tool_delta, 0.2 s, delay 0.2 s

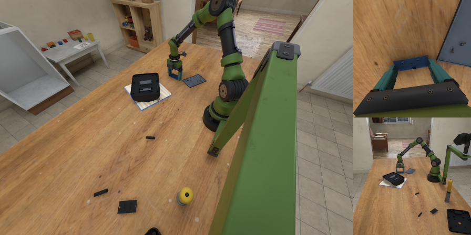R -12 523 753, 0 100 0, 80 0 -60, 81. Camera 537, 0 81 59, 100 0 0

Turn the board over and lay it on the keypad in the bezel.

R490500466501499510495
